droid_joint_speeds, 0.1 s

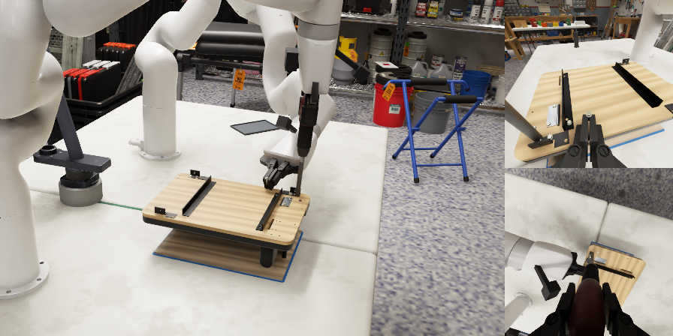R joints 5 21 35 82 -6 78 23, 533 -4 299, -4 10 -99, 27 -96 -11, 36. L joints 141 -39 -122 124 49 47 -132, 464 29 122, -24 -88 -40, -96 27 -1, 2. Camera 670 -1010 610, -22 89 -40, 96 26 5

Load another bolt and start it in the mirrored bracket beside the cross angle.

[-0.07, -0.03, 0.01, 0.07, 0.09, -0.07, -0.09, 1.00, 0.02, -0.03, -0.01, -0.01, -0.01, -0.01, 0.00, 1.00]
